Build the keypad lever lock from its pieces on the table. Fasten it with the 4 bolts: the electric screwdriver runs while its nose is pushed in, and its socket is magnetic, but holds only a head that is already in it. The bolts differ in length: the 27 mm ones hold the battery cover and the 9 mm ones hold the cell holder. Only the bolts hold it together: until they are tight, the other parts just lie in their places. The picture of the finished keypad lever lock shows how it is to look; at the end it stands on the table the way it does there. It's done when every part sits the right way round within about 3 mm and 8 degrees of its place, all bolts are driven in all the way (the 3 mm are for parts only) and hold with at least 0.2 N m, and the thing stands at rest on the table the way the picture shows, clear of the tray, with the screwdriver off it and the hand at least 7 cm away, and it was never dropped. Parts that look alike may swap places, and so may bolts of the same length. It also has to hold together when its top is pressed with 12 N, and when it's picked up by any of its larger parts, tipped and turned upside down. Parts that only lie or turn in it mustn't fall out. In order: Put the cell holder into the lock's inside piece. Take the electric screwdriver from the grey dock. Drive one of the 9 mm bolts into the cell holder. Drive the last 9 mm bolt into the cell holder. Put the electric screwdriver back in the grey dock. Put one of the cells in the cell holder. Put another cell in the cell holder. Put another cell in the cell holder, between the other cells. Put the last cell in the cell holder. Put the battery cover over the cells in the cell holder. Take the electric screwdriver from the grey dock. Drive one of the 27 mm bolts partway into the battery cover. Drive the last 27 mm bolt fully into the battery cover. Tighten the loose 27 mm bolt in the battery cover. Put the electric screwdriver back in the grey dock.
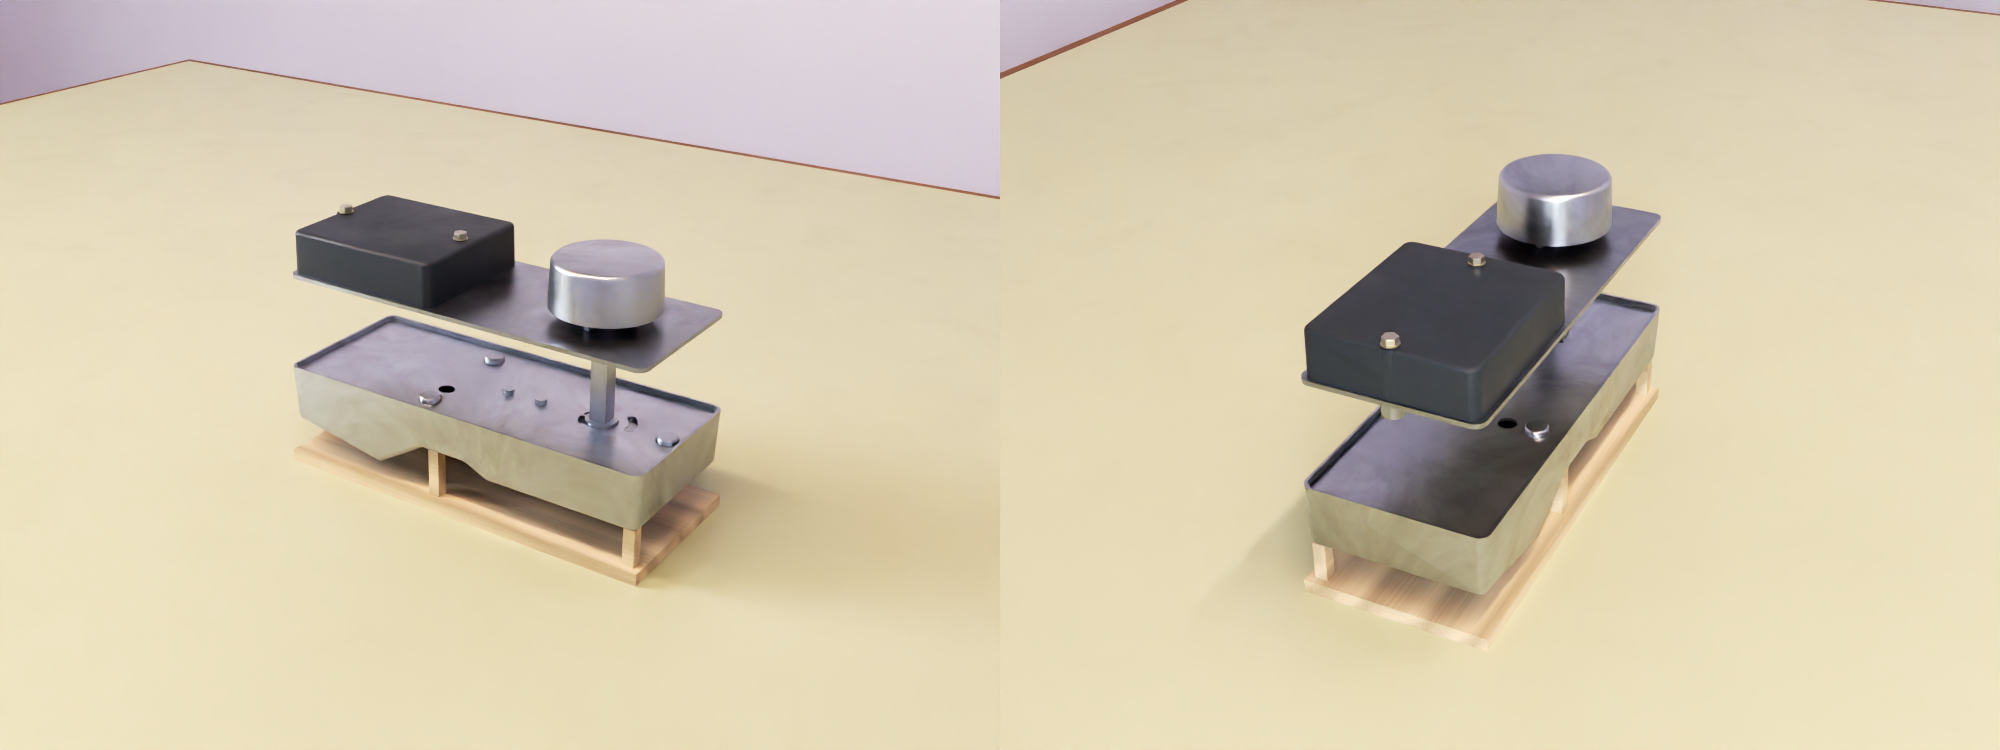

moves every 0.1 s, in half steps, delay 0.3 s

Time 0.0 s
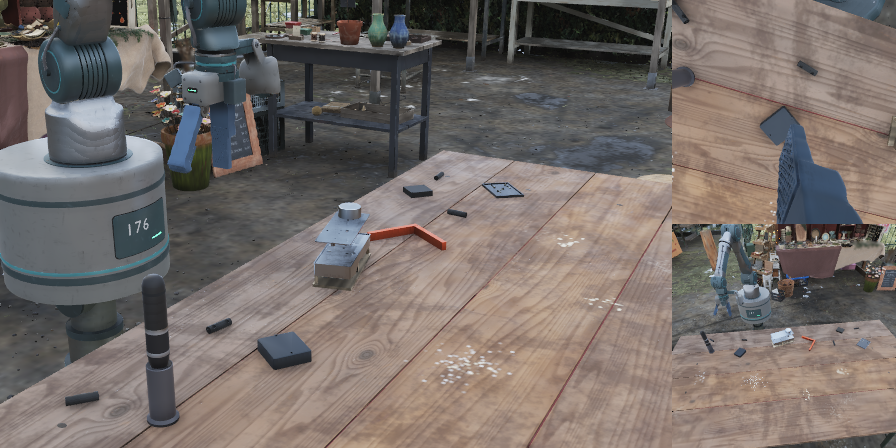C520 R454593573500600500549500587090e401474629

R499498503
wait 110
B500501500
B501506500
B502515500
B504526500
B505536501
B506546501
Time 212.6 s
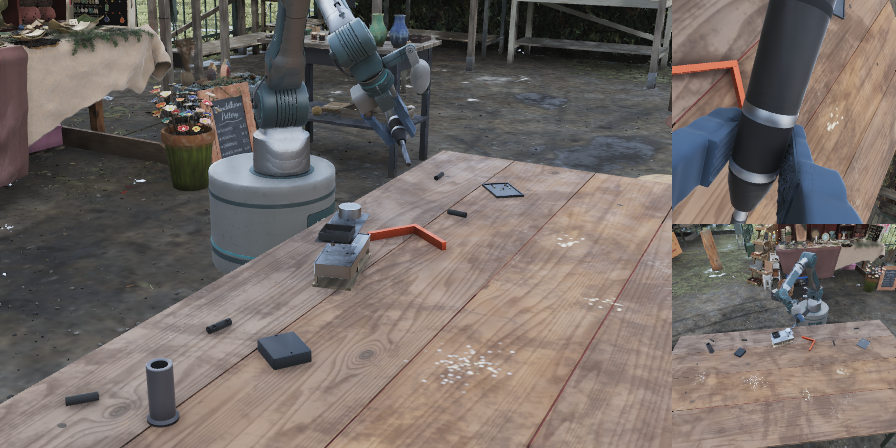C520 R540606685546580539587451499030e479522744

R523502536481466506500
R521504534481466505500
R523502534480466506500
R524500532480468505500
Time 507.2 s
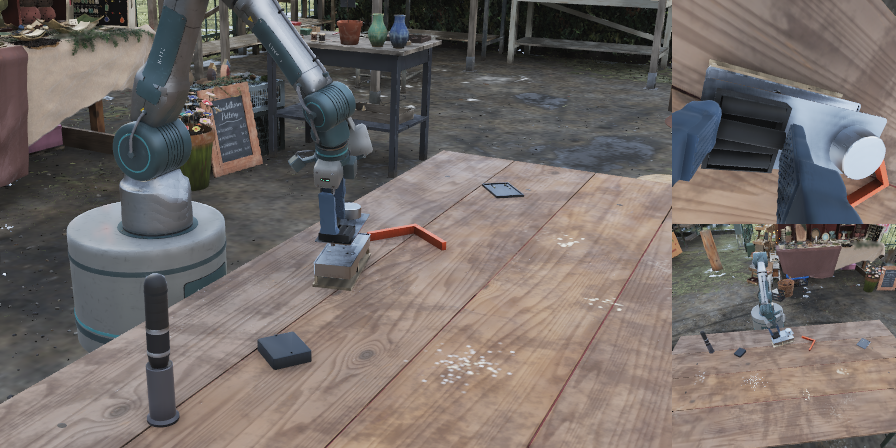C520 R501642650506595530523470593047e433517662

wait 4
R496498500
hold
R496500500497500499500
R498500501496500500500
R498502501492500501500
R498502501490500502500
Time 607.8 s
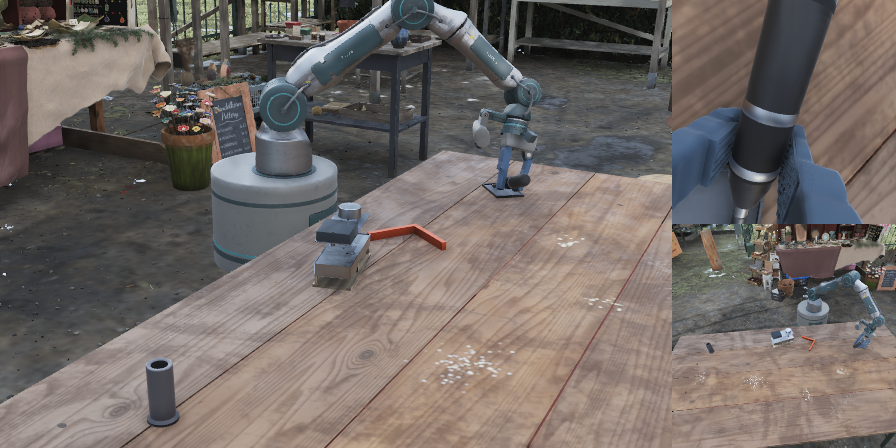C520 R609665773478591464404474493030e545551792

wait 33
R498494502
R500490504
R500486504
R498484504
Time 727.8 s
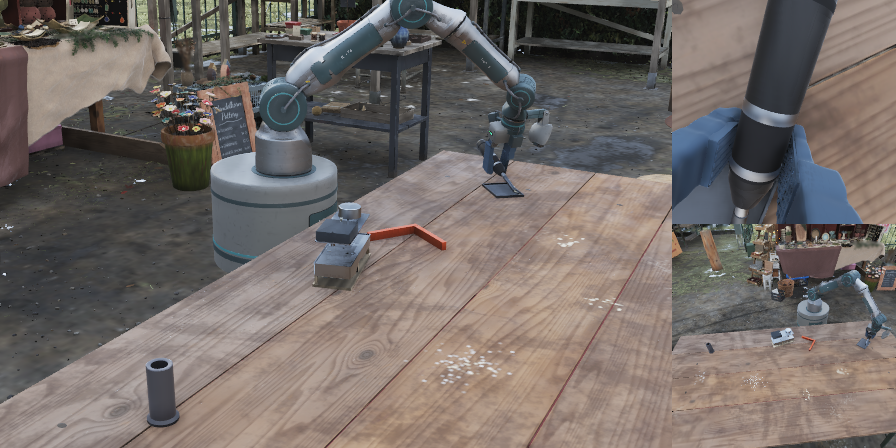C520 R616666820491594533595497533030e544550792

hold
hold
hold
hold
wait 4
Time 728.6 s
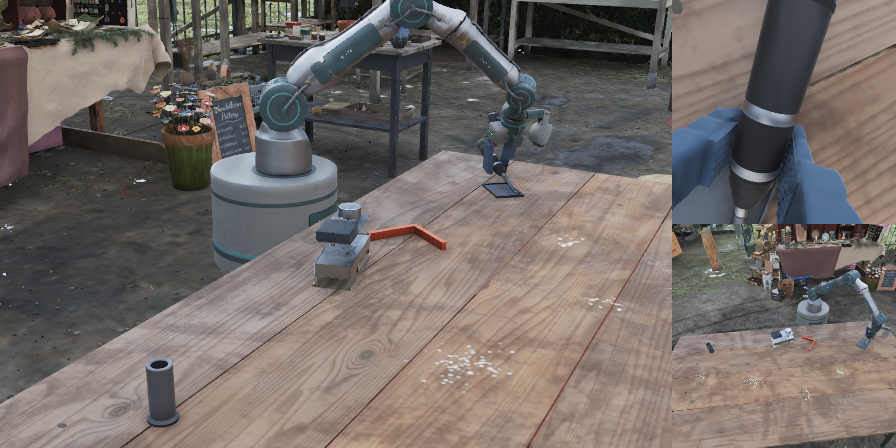C520 R616666820491594533595497532030e544550792

hold
hold
hold
hold
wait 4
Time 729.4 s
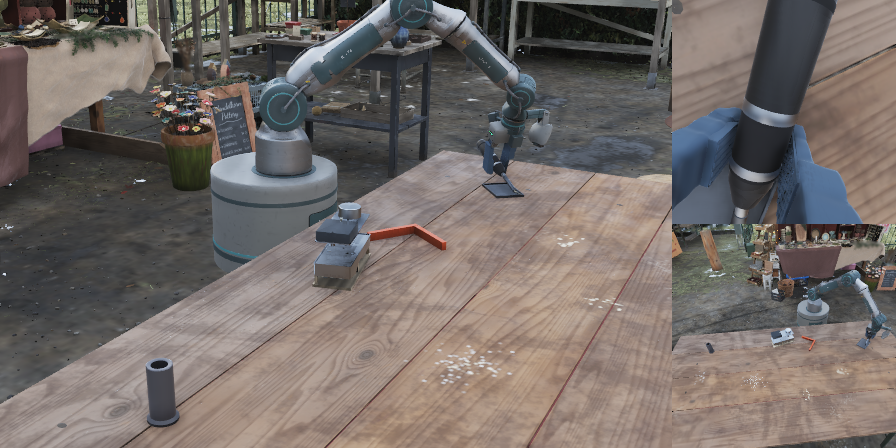C520 R616666820491594533595497532030e544550792

hold
hold
hold
hold
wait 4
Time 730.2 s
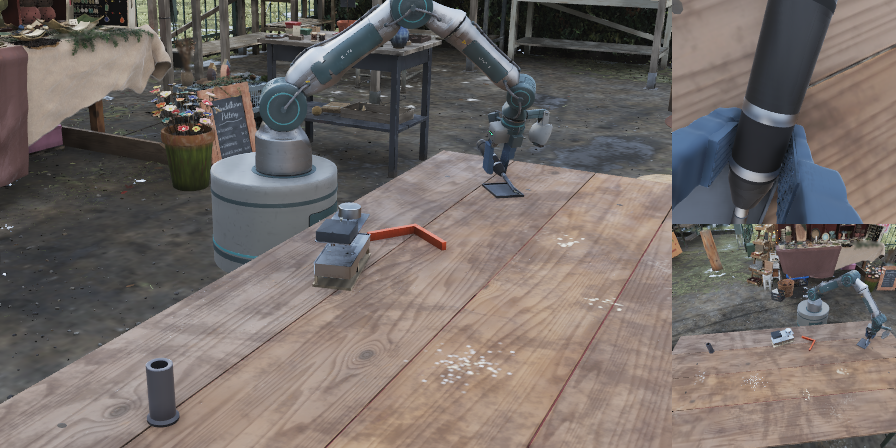C520 R616666820491594533595497532030e544550792

hold
hold
hold
hold
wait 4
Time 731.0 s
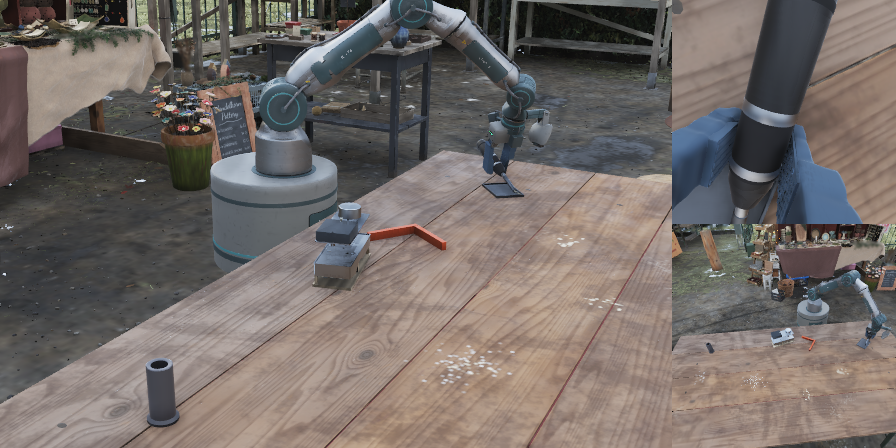C520 R616666820491594533595497532030e544550792

hold
hold
hold
hold
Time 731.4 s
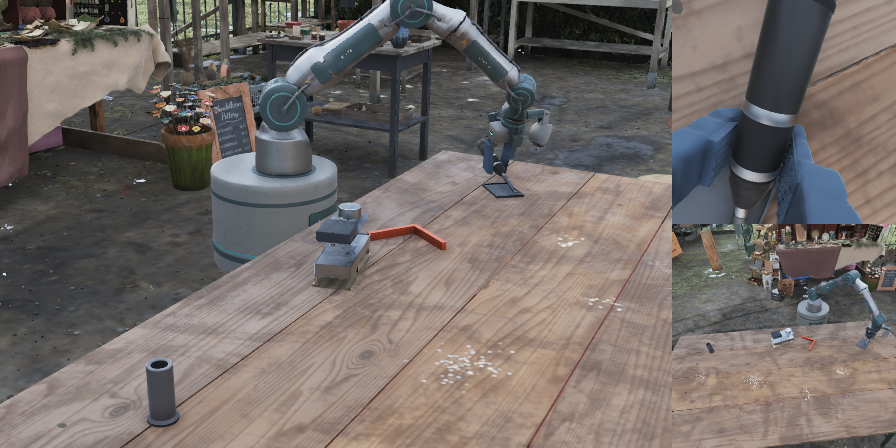C520 R616666820491594533595497532030e544550792

hold
R499498497499496504500
R497498497495492515500
R497500497492488523500
R497500497492486527500
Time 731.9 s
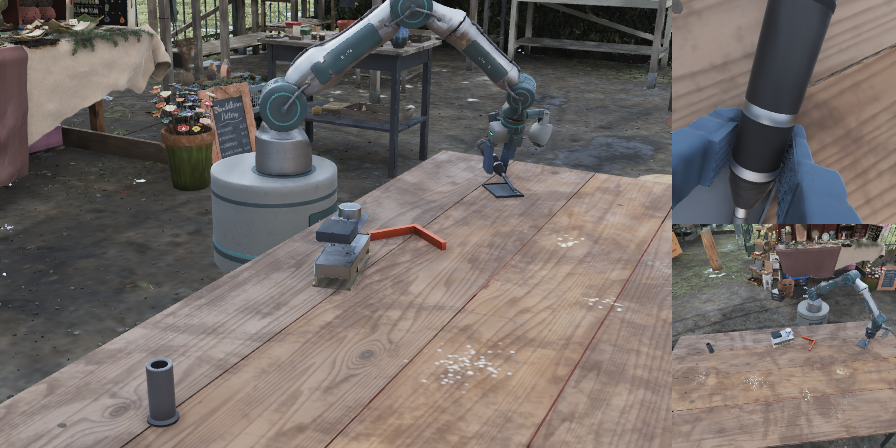C520 R616666820489594532594500533030e544550792

R495498496492486525500
R493498495492488525500
R494498495494490519500
hold
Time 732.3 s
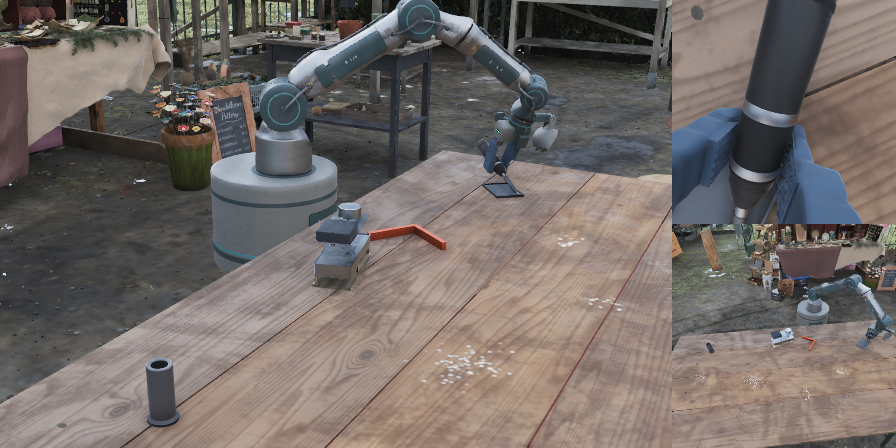C520 R615667820470592525590519540030e551560795

hold
R498494495500498500500
hold
R500496496
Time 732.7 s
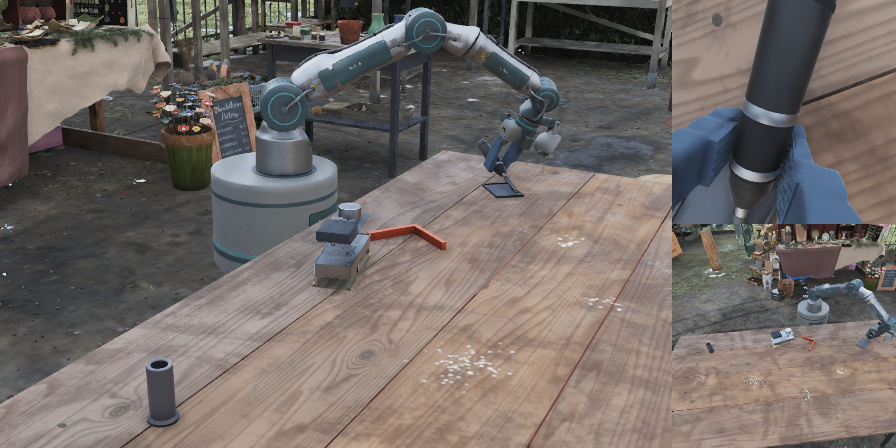C520 R614667820463590522587525542030e554565796

hold
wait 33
R500496496497496505500
R497496496495492515500
R496498495493488523500
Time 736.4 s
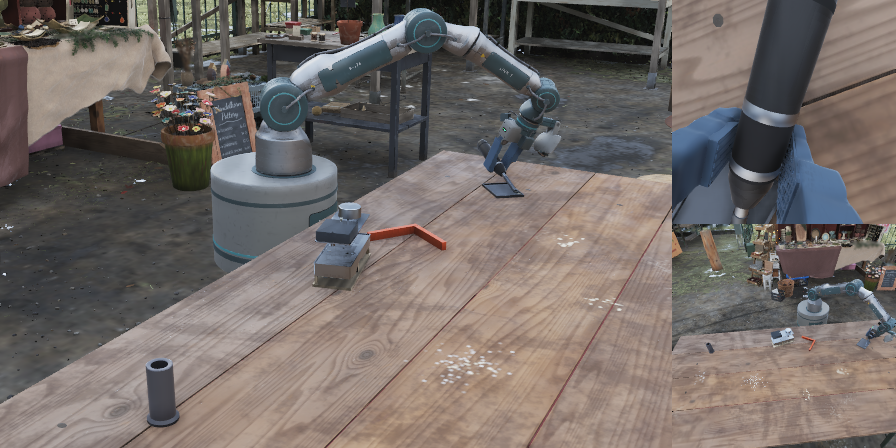C520 R614667820463590522587526542030e554566796

R494498494491486525500
R492498493491486525500
R492498493492488525500
R493496493493492522500
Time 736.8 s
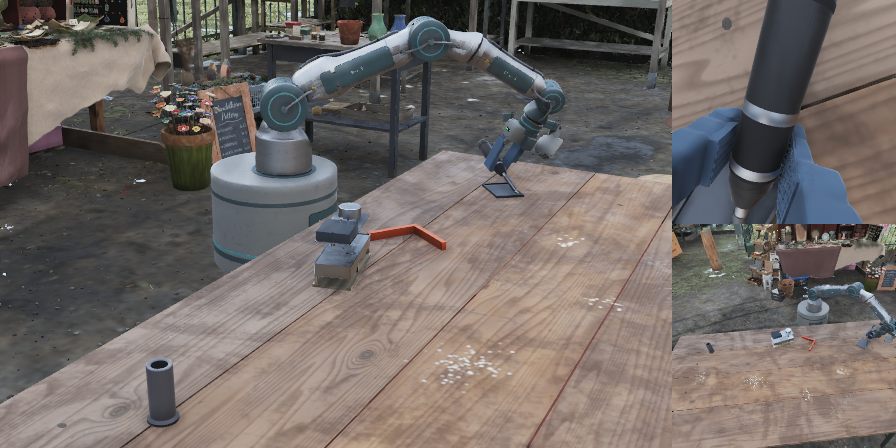C520 R614667820452586516581537545030e558577798

hold
R493496496499498504500
hold
hold
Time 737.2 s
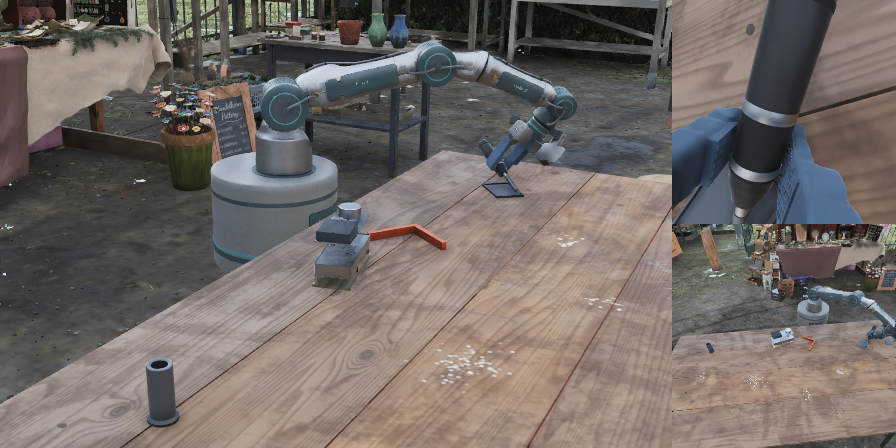C520 R613668819438578508571551548030e562591801

R498496496
hold
hold
hold
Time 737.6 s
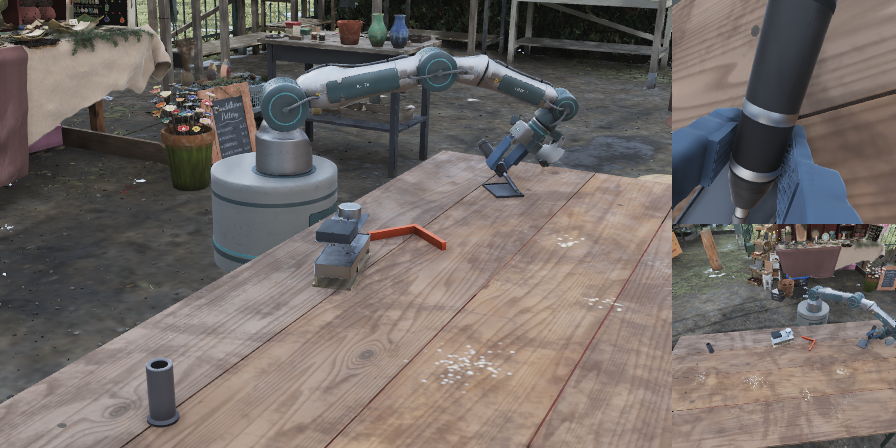C520 R613668819438578507571552548030e562591801

hold
hold
hold
hold
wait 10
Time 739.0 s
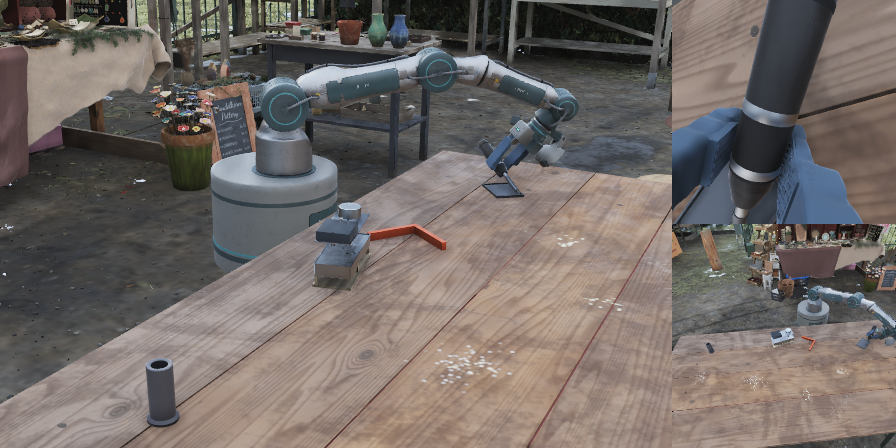C520 R613668819438578507571552548030e562591801

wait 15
R496492495
R496488495
R497486493
R499484494
R497484501
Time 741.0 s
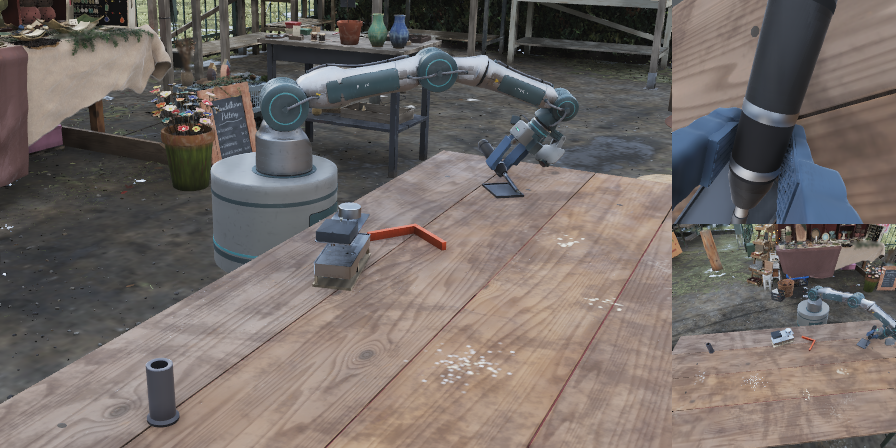C520 R613667819438578507571552548030e562591801

R493484507
R490480515
R491472516
R493476510
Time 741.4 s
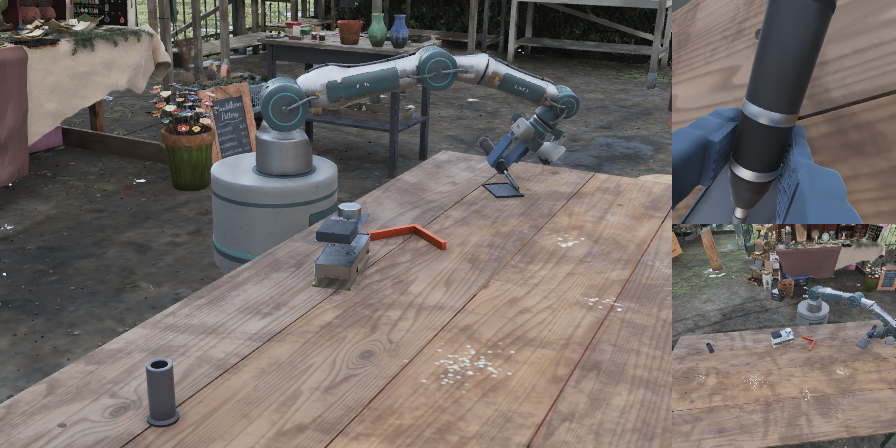C520 R613665819438578507571552548030e562590801

R495486504
hold
hold
hold
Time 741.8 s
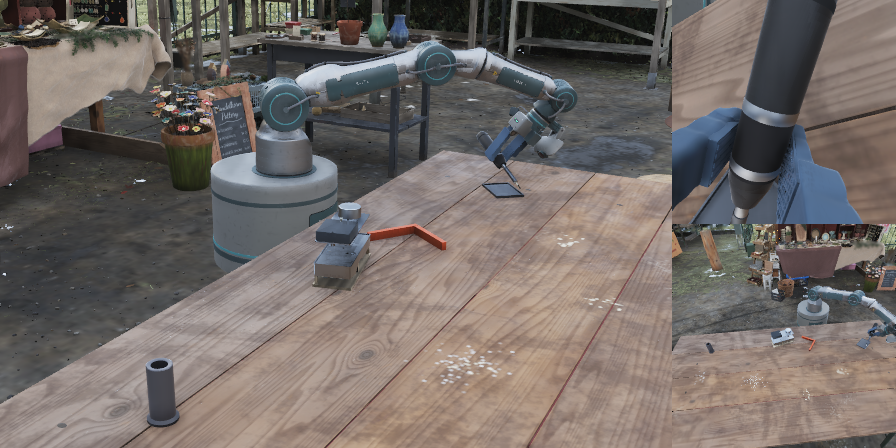C520 R612662822438578507571552548030e561587802

hold
hold
hold
hold
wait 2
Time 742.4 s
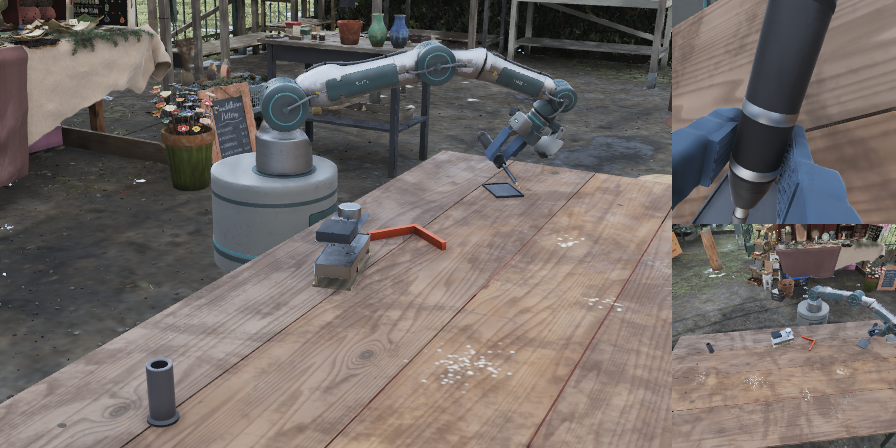C520 R612662822438578507571552548030e561587802

hold
hold
hold
hold
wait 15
